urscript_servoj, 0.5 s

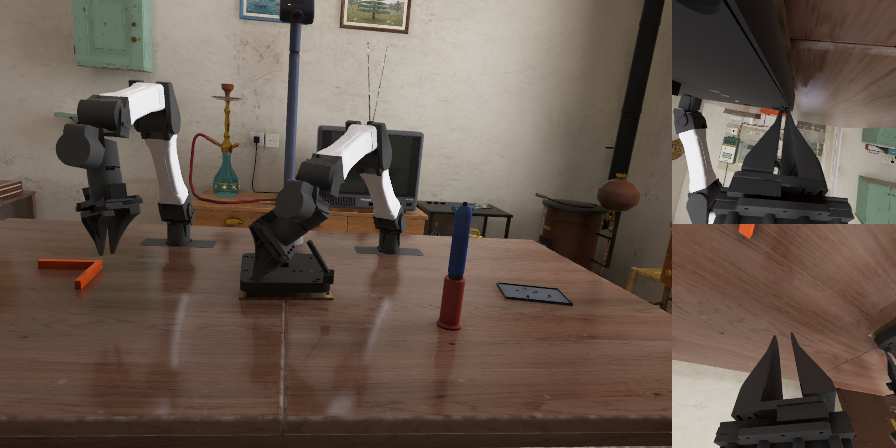R joints -6 27 74 67 78 -48, 470 -343 105, 22 18 -96, -68 74 -1, 18. L joints 32 45 64 50 43 -62, 445 -56 53, -19 -75 -64, 97 -23 -1, 6. Camera 1360 -9 386, -97 11 -23, 10 99 7
servoj([-0.1128, 0.4665, 1.2938, 1.1780, 1.3623, -0.8378]) # right
rq_move(193) # right
servoj([0.5583, 0.7900, 1.1231, 0.8745, 0.7480, -1.0849]) # left
rq_move(233) # left

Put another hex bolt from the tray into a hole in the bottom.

servoj([-0.1130, 0.4673, 1.2922, 1.1782, 1.3621, -0.8378]) # right
rq_move(206) # left
